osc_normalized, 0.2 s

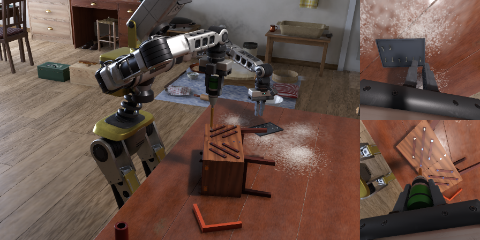R 366 -14 339, 0 0 -100, 100 0 0, 37. L 404 419 101, -1 -1 -100, -69 -72 1, 12. Base. Camera 987 -1352 885, -45 79 -41, 86 50 2

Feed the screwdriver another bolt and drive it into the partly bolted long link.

[0.008, 0.000, -0.014, 0.000, 0.000, 0.000, 1.00, 0.017, 0.239, -0.122, 0.009, -0.003, 0.191, 0.77, 0.000, 0.000, 0.000]
